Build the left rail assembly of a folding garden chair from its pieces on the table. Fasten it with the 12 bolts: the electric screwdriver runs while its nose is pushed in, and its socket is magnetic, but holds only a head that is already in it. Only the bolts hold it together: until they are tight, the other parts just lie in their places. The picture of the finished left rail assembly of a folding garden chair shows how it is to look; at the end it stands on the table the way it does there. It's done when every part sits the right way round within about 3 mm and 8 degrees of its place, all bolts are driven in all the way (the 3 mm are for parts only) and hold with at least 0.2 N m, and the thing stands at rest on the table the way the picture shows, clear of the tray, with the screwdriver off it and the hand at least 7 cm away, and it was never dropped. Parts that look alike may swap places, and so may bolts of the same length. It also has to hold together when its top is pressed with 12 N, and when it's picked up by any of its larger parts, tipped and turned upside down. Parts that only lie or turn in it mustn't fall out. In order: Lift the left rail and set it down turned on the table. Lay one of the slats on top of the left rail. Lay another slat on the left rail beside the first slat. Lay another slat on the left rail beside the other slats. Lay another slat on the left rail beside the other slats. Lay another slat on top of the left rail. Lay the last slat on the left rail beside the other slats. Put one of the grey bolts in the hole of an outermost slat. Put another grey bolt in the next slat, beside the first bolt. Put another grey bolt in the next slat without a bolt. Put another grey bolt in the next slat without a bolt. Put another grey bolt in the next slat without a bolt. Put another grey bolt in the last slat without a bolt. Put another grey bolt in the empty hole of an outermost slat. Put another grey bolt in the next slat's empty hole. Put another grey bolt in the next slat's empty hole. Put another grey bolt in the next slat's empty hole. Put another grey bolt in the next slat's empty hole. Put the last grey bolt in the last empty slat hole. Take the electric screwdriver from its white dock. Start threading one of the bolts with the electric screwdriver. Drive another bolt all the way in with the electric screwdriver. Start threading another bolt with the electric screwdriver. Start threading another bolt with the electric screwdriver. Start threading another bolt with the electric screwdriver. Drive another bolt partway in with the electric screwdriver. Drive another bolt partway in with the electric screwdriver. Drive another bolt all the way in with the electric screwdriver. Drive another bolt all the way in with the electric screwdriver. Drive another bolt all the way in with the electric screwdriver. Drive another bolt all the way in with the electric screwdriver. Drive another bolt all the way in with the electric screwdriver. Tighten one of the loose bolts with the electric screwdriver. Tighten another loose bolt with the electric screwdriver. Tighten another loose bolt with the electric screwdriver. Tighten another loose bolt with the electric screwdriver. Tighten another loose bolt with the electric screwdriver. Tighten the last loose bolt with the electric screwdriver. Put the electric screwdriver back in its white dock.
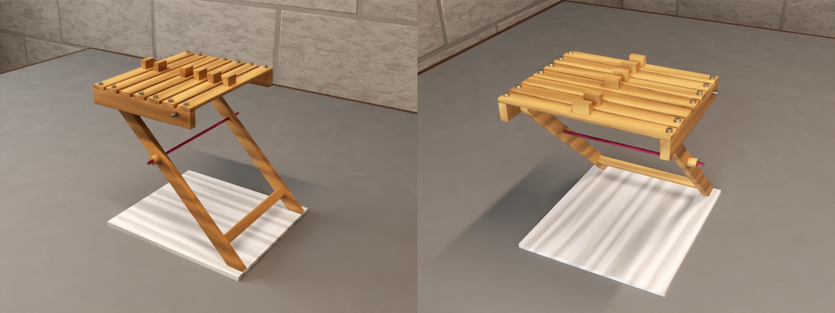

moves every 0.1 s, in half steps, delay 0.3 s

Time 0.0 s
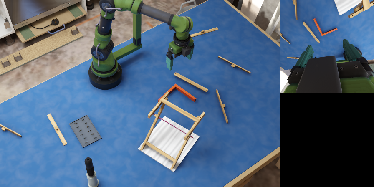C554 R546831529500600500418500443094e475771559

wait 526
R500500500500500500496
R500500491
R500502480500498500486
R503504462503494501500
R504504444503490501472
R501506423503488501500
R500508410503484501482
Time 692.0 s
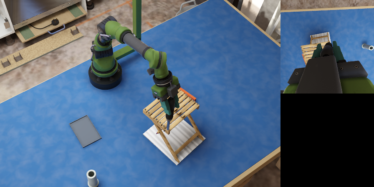C554 R534811454526592473428500431034e474779530

hold
hold
hold
hold
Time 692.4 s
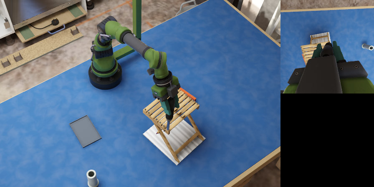C554 R534811454526592473428500431034e474779530

hold
hold
hold
R500508500
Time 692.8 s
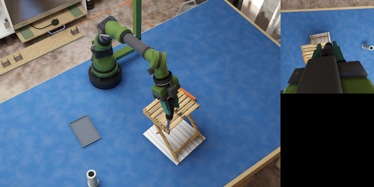C554 R534811454526592473428500431034e474779530

hold
hold
R501510497
hold
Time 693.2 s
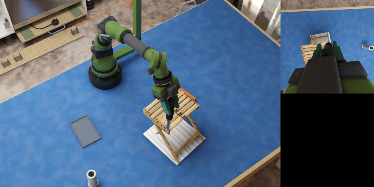C554 R534811455526592472428500431034e473779530

hold
R500508500
R500510500
hold
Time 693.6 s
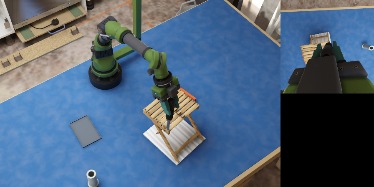C554 R534811454526593473428500431034e474779530

hold
hold
hold
R500510500
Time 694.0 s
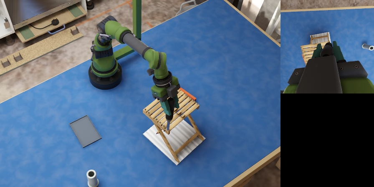C554 R534812454527592473428500431034e473779530

hold
hold
hold
hold
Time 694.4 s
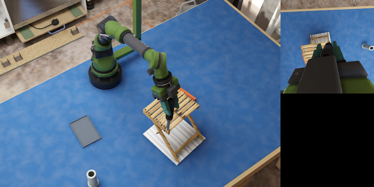C554 R534812455527592472428500431034e473779530

hold
hold
hold
hold
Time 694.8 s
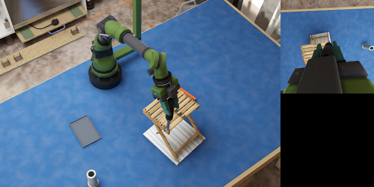C554 R534812455527592472428500431034e473779530

hold
hold
hold
hold
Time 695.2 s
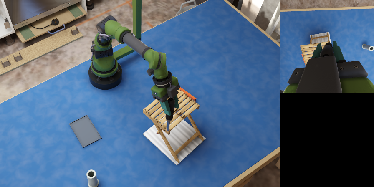C554 R534812455527592473428500431034e473779530

hold
hold
hold
hold
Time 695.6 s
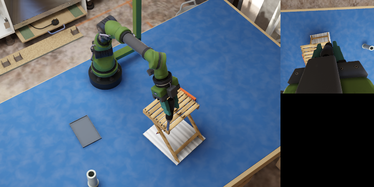C554 R534812455527592472428500431034e473779530

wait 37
R501506497
R499500498
R501496502499500503500
R512498512491500508500
R523500523482500519500
R533502531476500526500
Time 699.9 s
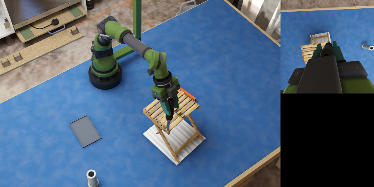C554 R534811454527592473428500431034e473779530

R536506532474500526500
R537510534474500526500
R536512532476500526500
R532514529479500522500
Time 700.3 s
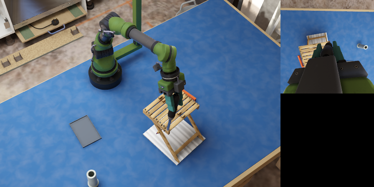C554 R538812459515591462428484432034e477777535

R526512526484498518500
R515506515490498511500
R507500506
R503494501498500501500
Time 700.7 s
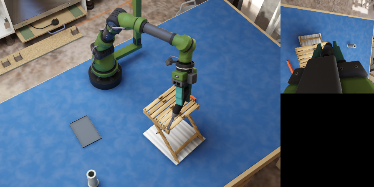C554 R545815466497584445434457438034e483777540

R500486500501500497500
R489476496506500493500
R480468489512500488500
R473470488516500482500
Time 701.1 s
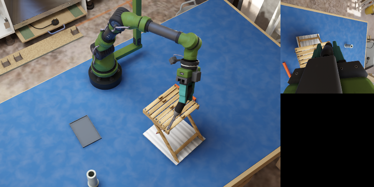C554 R548815468494581441437451440034e485777541

R468474488519500479500
R463478486523500477500
R463484486525500476500
R463488486522500475500
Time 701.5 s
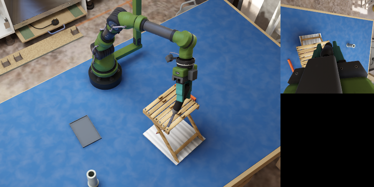C554 R544810466501586448433462436034e482777540

R466492487519500479500
R472496486516500482500
R480502489513502485500
R489504494
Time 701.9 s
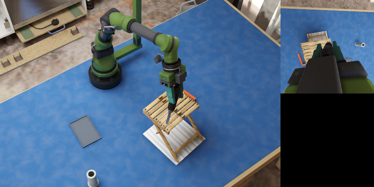C554 R536806463517592464428486432034e475776538

R496504500502500499500
R498504501
R500504500
hold
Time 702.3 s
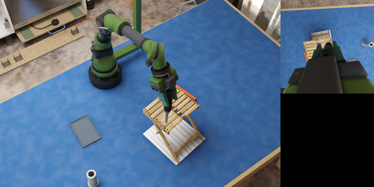C554 R532807460527592472427500431034e472776536

hold
hold
hold
hold
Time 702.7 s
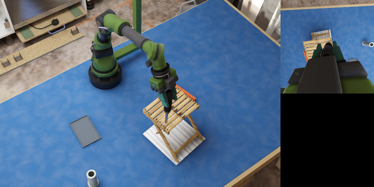C554 R532807461526592473427500431034e472776536

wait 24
R497498499
R493500494
R492502491
R492502491
R492502492
R493502494
R497504497
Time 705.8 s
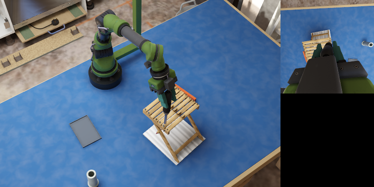C554 R531808460526592473427500431034e472776536

R497502499
R500502500
R500502500
R500502500
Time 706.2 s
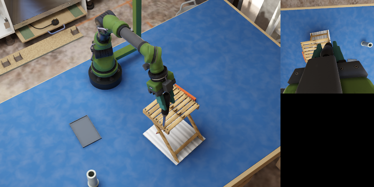C554 R530809458526592472427500431034e471776535

R500502500
R501502502
R499502503
R499504503
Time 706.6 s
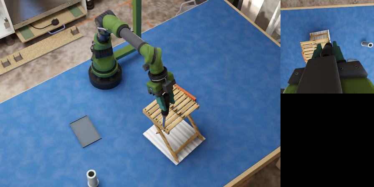C554 R529809458526592473427500431034e471776535

R501506502
R500508500
R500508500
R500510500
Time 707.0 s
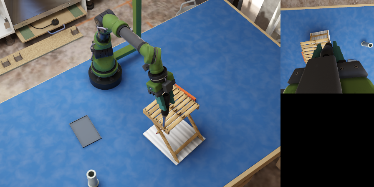C554 R529810458527592472427500431034e471775536

hold
R500510500
R500510500
R500510500
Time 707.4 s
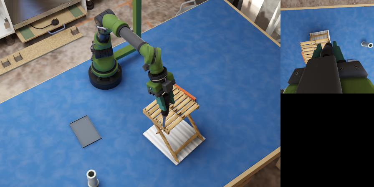C554 R529810458526592472427500431034e471775536

R500508500
R500510500
hold
hold
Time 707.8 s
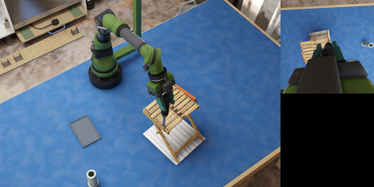C554 R529811458527592472427500431034e471775536

hold
hold
hold
hold
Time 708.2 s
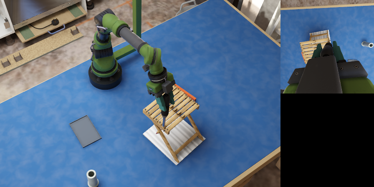C554 R529811458527592472427500431034e471775537

hold
hold
hold
hold
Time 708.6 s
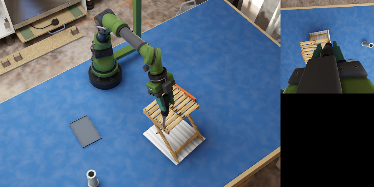C554 R529811458527592472427500431034e471775537

hold
hold
hold
hold
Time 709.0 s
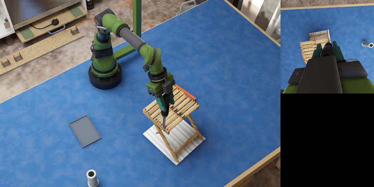C554 R529811458527592472427500431034e471775537

hold
hold
hold
R500502500
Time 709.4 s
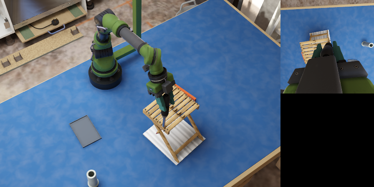C554 R529811458527592472427500431034e471775537

R500500500
R507500506496500506500
R518500516487502515500
R529504527479500522500
R536506532476500526500
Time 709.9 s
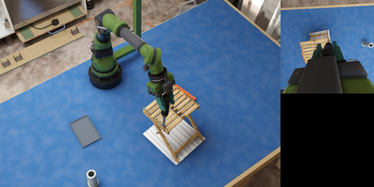C554 R530811459526592472427500431034e471775537

R537510534475500528500
R537514534475500528500
R532516529476500526500
R527516527481500521500
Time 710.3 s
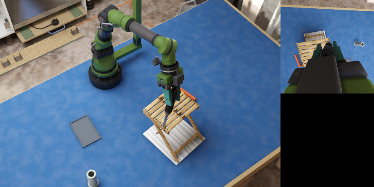C554 R536812465510590457429476434034e474774541

R519512518487500515500
R511504510494500507500e508504494
R506496504499500503500
R500490500
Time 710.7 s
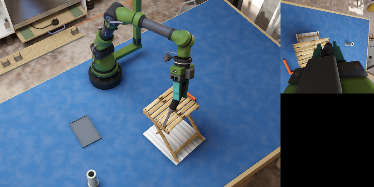C554 R543815471494581442436453440034e480774544

R495482498503500497500
R485472491509500490500
R476470489515500485500
R469472489520500480500
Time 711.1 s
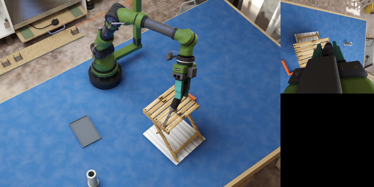C554 R543814472493581441436451440034e481775544

R467476488520500476500
R466482487522500475500
R465488485522500475500
R464490487523500477500
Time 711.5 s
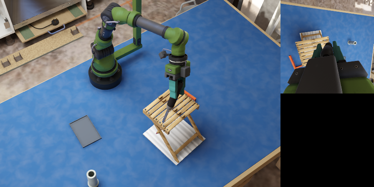C554 R538808469504588452431467435034e477774544

R468492488519500479500
R475498487514500483500
R483502490509500490500
R494506496
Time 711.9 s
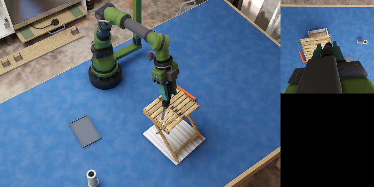C554 R531806466520592467427491432034e471773543

R500506500
R501504502
hold
hold
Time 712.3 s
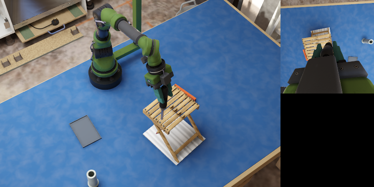C554 R528807465526592472427500432034e469773542

hold
R500500500502500499500
hold
hold
hold
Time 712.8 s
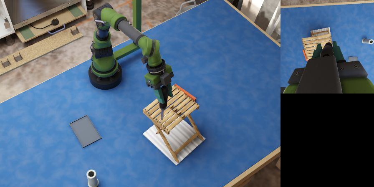C554 R528807465526592472427500432034e469773542

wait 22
R497498499
R495500493
R493500490
R492502491
R492502492
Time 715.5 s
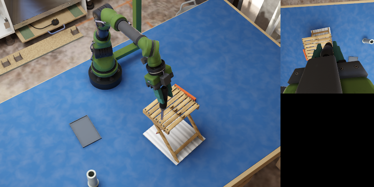C554 R528807464526592473427501432034e469773542

R494502492
R496502495
R497502499
R500502500
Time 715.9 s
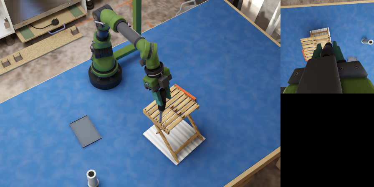C554 R526808462526592473427501432034e469773541

R500502500
R501504502
hold
R498502501
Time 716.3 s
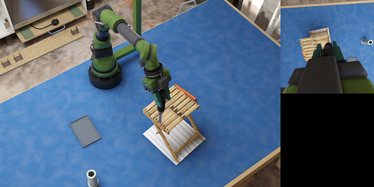C554 R526809462526592473427501432034e469774541

R498502501
R498504501
R498506501
hold
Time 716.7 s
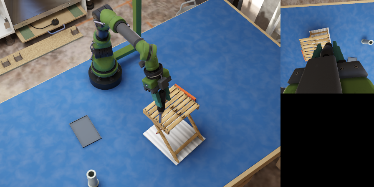C554 R526810462527592472427501432034e468773541

R500508500
R500510500
R500510500
R500510500
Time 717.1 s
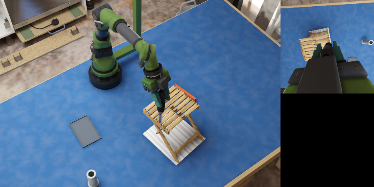C554 R526810462527592472427501432034e468773542

hold
R500510500
R500510500
hold
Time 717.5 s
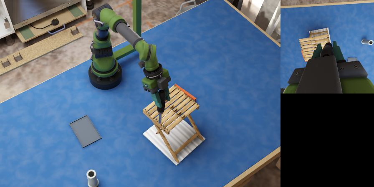C554 R526810462527592472427500432034e468773542

hold
hold
hold
hold
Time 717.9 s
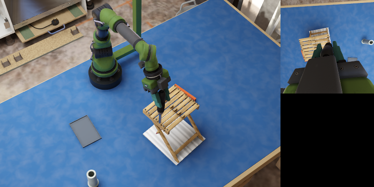C554 R525811462527592472427500432034e468773542

hold
hold
hold
hold
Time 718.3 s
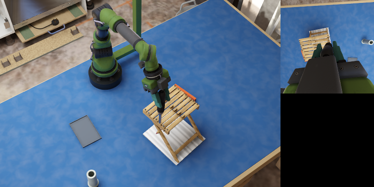C554 R525811462527592472427500432034e468773542

hold
hold
hold
hold
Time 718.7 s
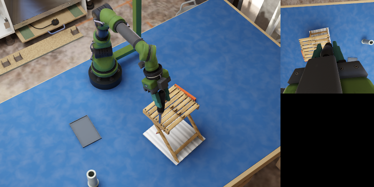C554 R525811462527592472427500432034e468773542

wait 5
R500506500
R500502500
R503498503497500503500
R515500513490500511500
R526500524483500521500
R532504529478500525500
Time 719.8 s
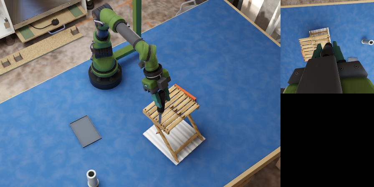C554 R525810462527592472427501432034e468773542

R536508532475500528500
R537512534475500528500
R534514533475500528500
R531516530480500524500
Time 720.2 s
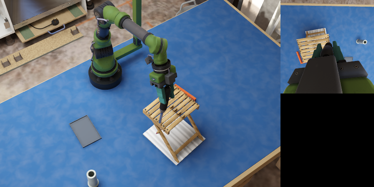C554 R530811467515591461428483433034e470772546

R526514524485500520500
R515508515491500510500
R508500508497500503500
R501492502
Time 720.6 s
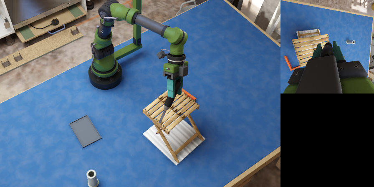C554 R538814474497583445434456439034e475772548

R497486499502500499500
R491478493506500493500
R480472489511500486500
R472470486516500482500
